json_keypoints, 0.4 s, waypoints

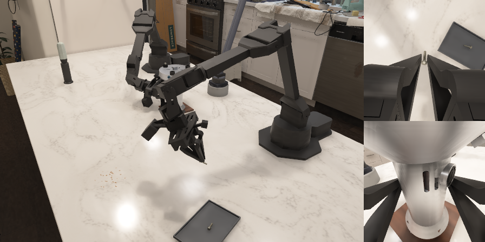R 264 35 84, -63 77 -13, 78 63 -1, 61. L 464 491 109, -30 34 -89, 72 70 3, 8. Camera 831 974 565, -47 -73 -49, -84 54 0
{"right": {"points": [339.0, -57.3, 100.0, 232.7, 9.6, 84.5, 295.2, 60.3, 83.8]}, "left": {"points": [499.6, 450.5, 215.8, 473.7, 501.2, 109.3, 453.4, 481.6, 108.6]}}

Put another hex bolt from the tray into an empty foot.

{"right": {"points": [339.1, -57.3, 100.0, 234.4, 10.9, 84.5, 293.6, 59.0, 83.8]}, "left": {"points": [406.4, 344.0, 290.6, 417.4, 363.3, 172.0, 397.1, 349.5, 170.5]}}
